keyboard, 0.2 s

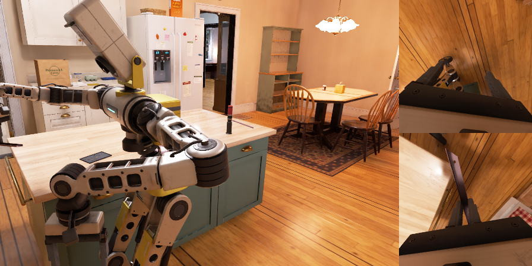R -778 363 1002, 0 100 1, -16 1 -99, 14. L -266 479 514, -1 100 -1, -99 -1 -10, 97. Base. Camera 620, 1 30 95, 100 -2 0

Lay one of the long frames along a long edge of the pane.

R> w8 x14 L> a7 w1 B 0 0 4.7
